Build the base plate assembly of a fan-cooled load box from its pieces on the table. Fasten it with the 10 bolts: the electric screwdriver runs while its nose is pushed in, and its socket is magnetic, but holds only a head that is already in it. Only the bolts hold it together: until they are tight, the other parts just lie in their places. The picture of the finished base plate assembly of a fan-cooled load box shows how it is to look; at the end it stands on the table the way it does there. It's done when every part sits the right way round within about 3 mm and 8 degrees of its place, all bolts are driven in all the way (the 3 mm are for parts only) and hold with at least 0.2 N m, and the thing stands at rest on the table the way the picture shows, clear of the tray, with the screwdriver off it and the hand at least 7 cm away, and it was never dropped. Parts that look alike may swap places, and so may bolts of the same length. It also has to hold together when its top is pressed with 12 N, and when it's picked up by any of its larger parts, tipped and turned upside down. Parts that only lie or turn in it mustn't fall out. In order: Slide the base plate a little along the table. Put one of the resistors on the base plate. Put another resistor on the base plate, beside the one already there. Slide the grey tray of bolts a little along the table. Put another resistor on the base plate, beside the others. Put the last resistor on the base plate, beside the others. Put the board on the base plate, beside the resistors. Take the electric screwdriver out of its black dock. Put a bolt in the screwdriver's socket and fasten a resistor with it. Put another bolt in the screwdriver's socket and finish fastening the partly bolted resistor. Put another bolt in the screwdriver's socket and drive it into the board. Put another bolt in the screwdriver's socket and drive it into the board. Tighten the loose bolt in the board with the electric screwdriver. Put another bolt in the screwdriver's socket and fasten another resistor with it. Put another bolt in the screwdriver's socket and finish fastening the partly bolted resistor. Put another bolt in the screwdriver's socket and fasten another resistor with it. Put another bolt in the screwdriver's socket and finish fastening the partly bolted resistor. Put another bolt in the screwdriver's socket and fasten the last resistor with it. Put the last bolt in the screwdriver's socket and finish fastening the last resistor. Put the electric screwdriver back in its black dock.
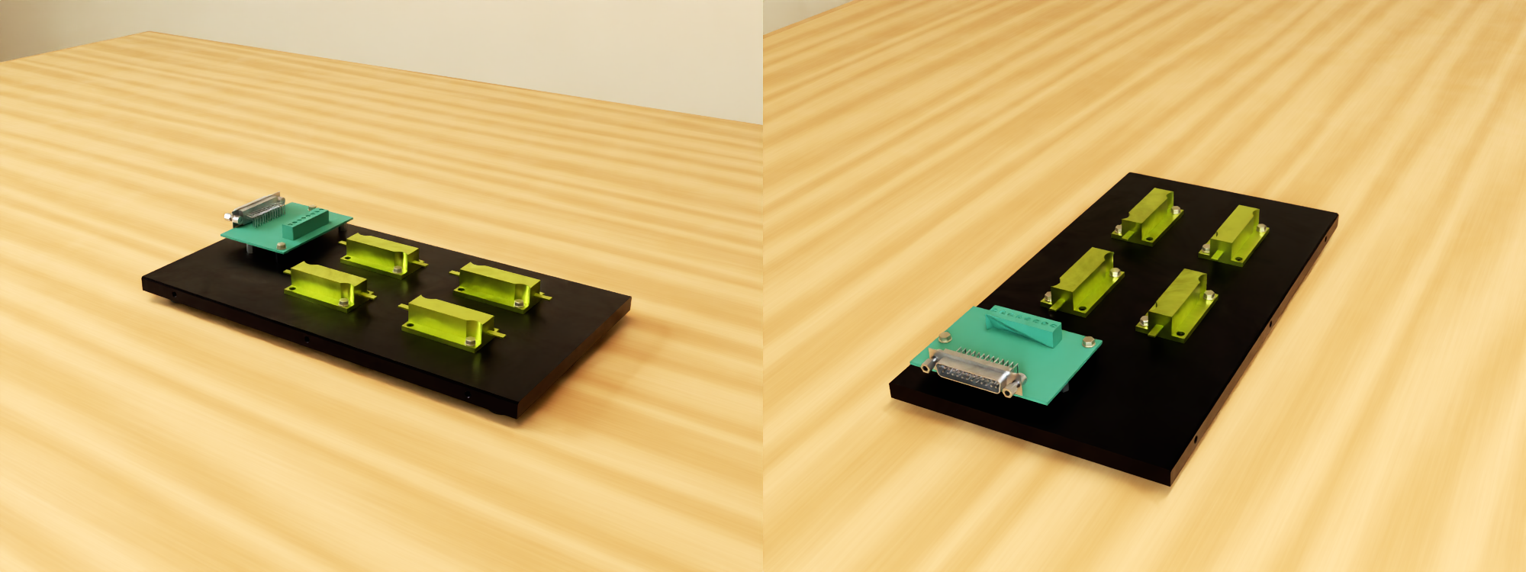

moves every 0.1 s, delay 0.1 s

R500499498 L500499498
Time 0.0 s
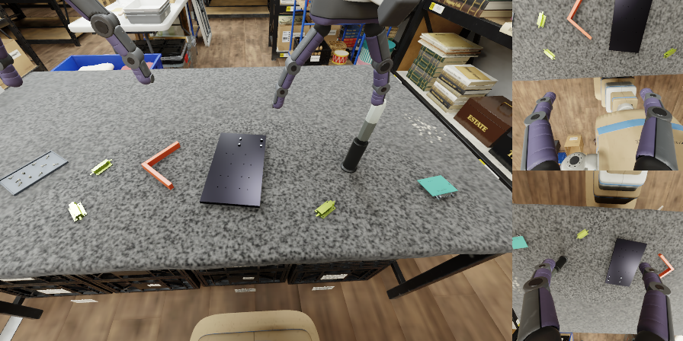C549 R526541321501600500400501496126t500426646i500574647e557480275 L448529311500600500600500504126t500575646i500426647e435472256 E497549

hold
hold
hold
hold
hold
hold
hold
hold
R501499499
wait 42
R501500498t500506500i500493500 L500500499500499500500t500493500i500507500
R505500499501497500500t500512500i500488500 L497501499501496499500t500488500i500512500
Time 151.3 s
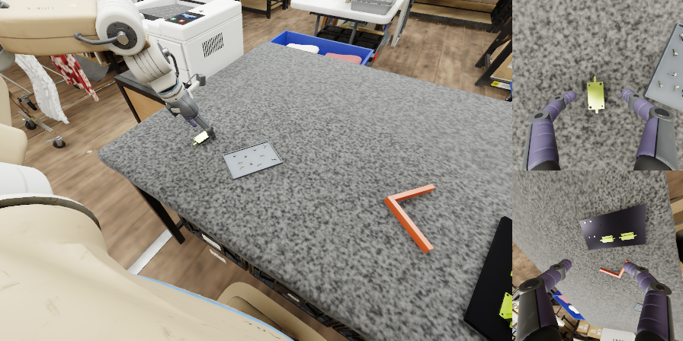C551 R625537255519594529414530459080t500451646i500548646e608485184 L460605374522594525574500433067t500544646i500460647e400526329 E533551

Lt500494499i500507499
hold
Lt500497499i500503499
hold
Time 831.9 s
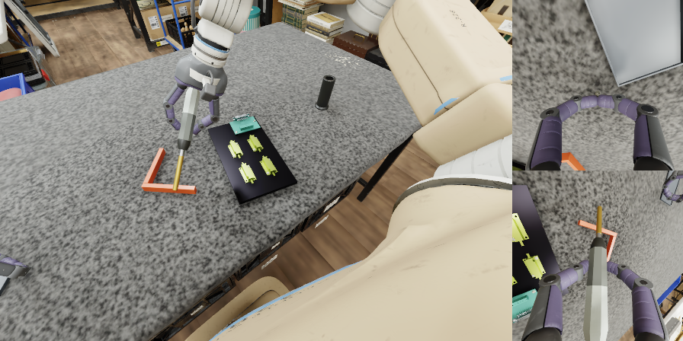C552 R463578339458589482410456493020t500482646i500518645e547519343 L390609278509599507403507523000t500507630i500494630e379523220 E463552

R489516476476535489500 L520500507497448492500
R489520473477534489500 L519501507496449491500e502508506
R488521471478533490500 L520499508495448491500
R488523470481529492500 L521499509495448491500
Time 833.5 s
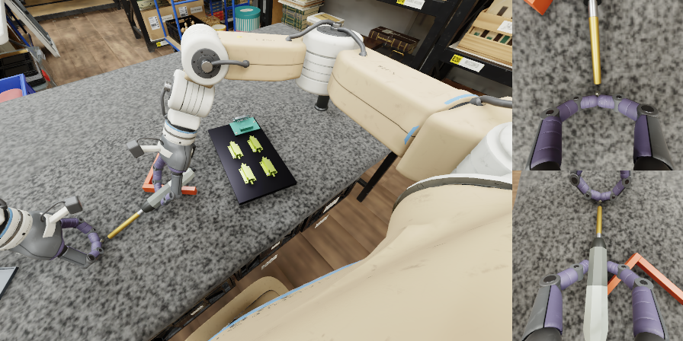C552 R447603314459584465439504579020t500482646i500518645e530543341 L416616291525595519560500420000t500507630i500494630e381539227 E463552

hold
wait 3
L501499499
L501500499
hold
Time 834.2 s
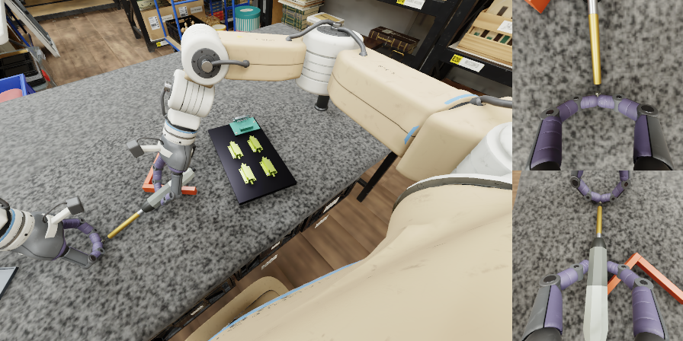C552 R447603314459584465439503579020t500482646i500518645e530543341 L416617291525595519560501420000t500507630i500494630e381540228 E463552

L500500499
L501500499t500493496
L501501499
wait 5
Le501514501
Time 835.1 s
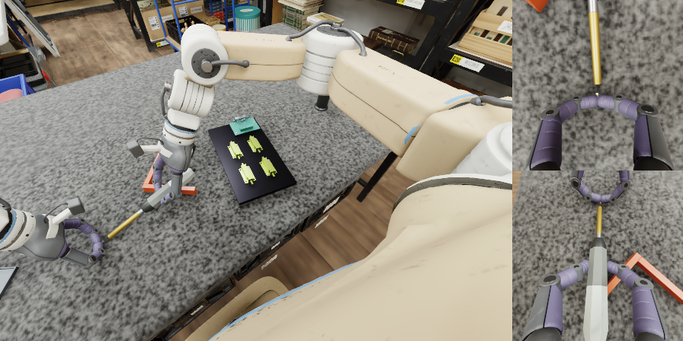C552 R447603314459584465439503579020t500482646i500518645e530543341 L416618291525595519560501420000t500507629i500494630e381540228 E463552

hold
hold
L501500499
hold
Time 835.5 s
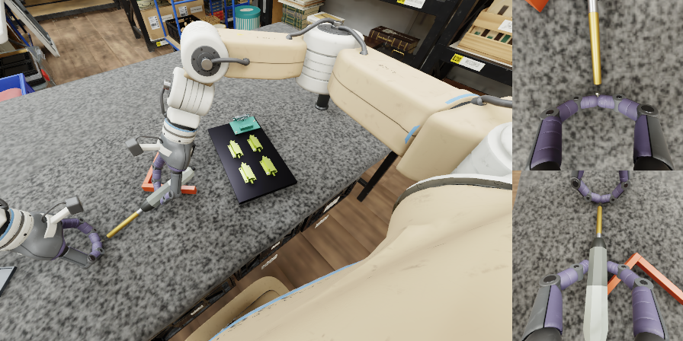C552 R447602314459584465439503579020t500482646i500518645e530542341 L416617291525595519560501420000t500507629i500494630e381542227 E463552

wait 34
R500500497 Li500514489
R499502496
R499501496
R498500497
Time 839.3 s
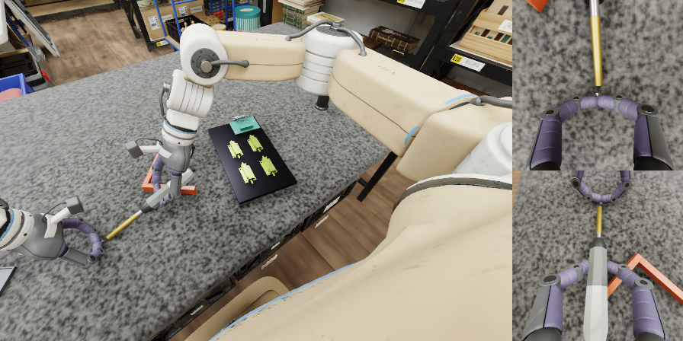C552 R447603313459584465439503579020t500482646i500518645e530543341 L416617291525595519560501420000t500507629i500494630e381542227 E463552

R498499497
R498500497
R498499497
R498499497 L501499498
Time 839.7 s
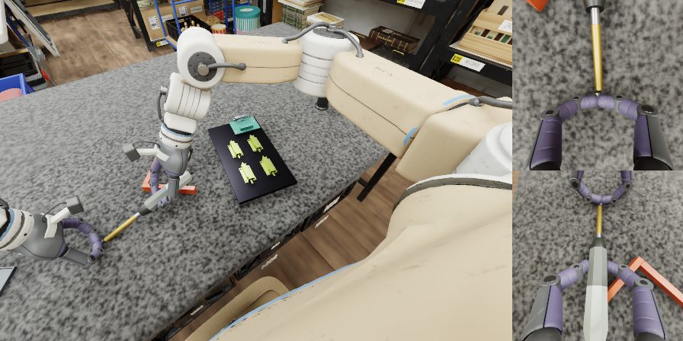C552 R446604312459584465439503579020t500482646i500518645e529543340 L416617291525595519560501420000t500507629i500494630e381542227 E463552

R498499497
R498499496 L501500499
R497498495
R496498495
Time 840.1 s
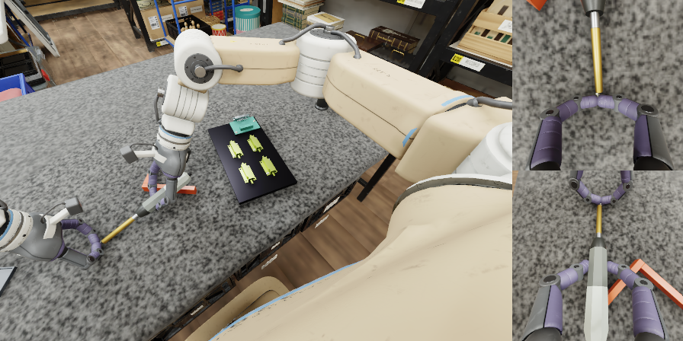C552 R445604312459584465439504579020t500482646i500518645e528544340 L416617291525595519560501420000t500507629i500494630e381542227 E463552

R495498495
R496499495
R496499495
R496499495
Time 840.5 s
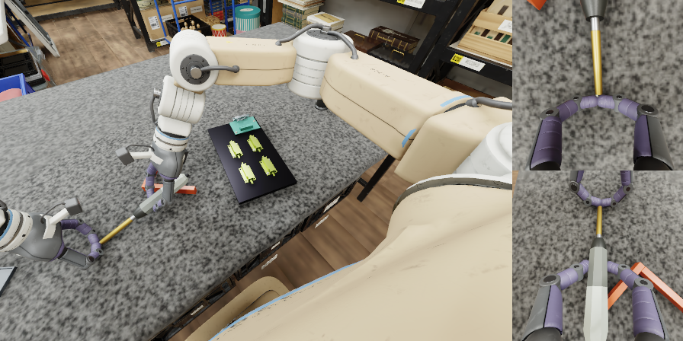C552 R443604311459584465440504580020t500482646i500518645e526543339 L415617291525595519560501420000t500507629i500494630e381542227 E463552

R496499496 L503501500
R497499496 Lt500494497
L504500501t500495498i500513491
L504499501t500496499i500511493
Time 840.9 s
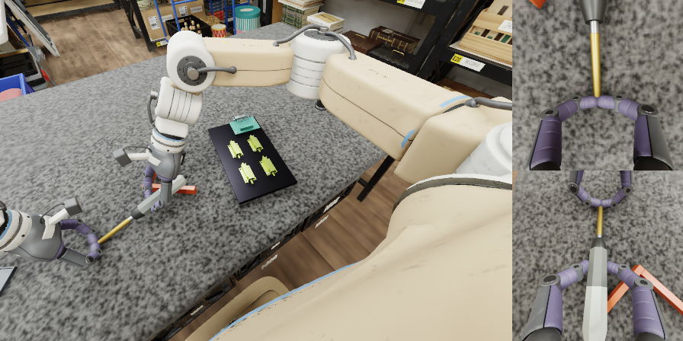C552 R442604310459584465440503580020t500482646i500518645e525544339 L415617290524595519560501420000t500507629i500494630e381542227 E463552

Lt500497500i500509494
L504500501t500498500
R501498498 Li500508495
R503498500 L504499501t500499501i500507496
